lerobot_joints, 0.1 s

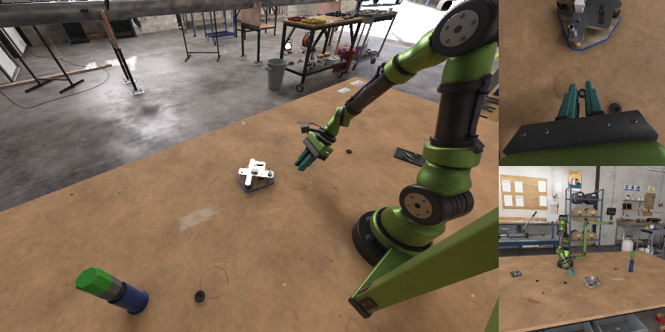R joints 21 21 2 129 37 47 39, 338 -2 53, 18 47 -87, 93 -36 0, 16. Camera 46 452 550, 57 -42 -70, -59 -80 0
{"j1.pos": 20.5, "j2.pos": 20.8, "j3.pos": 1.6, "j4.pos": 128.9, "j5.pos": 36.7, "j6.pos": 47.1, "j7.pos": 38.9, "grip.pos": 17}

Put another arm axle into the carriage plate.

{"j1.pos": 14.8, "j2.pos": 23.5, "j3.pos": 2.7, "j4.pos": 121.2, "j5.pos": 32.1, "j6.pos": 49.7, "j7.pos": 45.4, "grip.pos": 11}
